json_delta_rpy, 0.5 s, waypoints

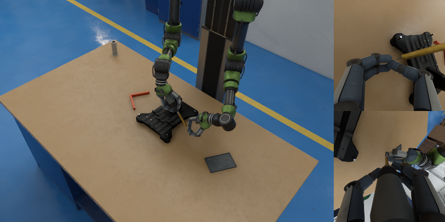R 428 121 205, -7 74 -67, -63 49 61, 19, tips 0 -24 145, 12 13 146, -12 12 146. L 430 220 96, 49 -48 -72, -34 -87 35, 0, tips 0 5 129, 12 -4 130, -12 -4 131. Base. Camera 1298 857 1330, -52 -48 -71, -69 72 2

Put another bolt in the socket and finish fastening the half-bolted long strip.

{"right": {"position": {"x": -1.5, "y": -24.4, "z": 8.4}, "rotation": {"roll": -1.7, "pitch": 0.5, "yaw": 1.0}, "grip": 0.04, "thumb": {"thumb_x": 0.0, "thumb_y": 23.8, "thumb_z": -9.8}, "index": {"index_x": 0.0, "index_y": -15.1, "index_z": -6.2}, "middle": {"middle_x": 0.0, "middle_y": -21.1, "middle_z": -10.1}}, "left": {"position": {"x": -0.4, "y": 16.1, "z": -11.8}, "rotation": {"roll": 1.3, "pitch": 1.0, "yaw": -0.5}, "thumb": {"thumb_x": 0.0, "thumb_y": 1.0, "thumb_z": 0.0}, "index": {"index_x": 0.0, "index_y": 0.2, "index_z": -0.2}, "middle": {"middle_x": 0.0, "middle_y": 0.2, "middle_z": -0.9}}}
